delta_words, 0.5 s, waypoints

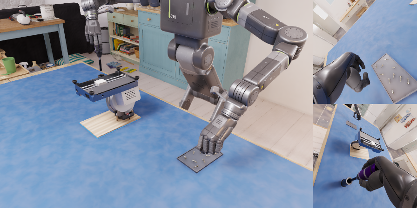R -293 380 1267, 0 100 0, 25 0 -97, 29, tips 15 27 124, 24 71 125, 6 71 125, -10 43 56, -22 42 51. L 177 546 657, 0 100 0, 82 0 57, 4, tips 17 -33 107, 18 -61 107, 6 -43 74, -10 -40 66, -21 -39 60. Base. Camera 621, 0 49 87, 100 0 0

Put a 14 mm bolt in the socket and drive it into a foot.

R up 1 close 15t504531488i498484495m500484493r500500500l500500500 L left 38 down 5 away 25 cw 16 tipleft 1 close 1t500500500i500500500m500500500r500500499l500500500 B500500500
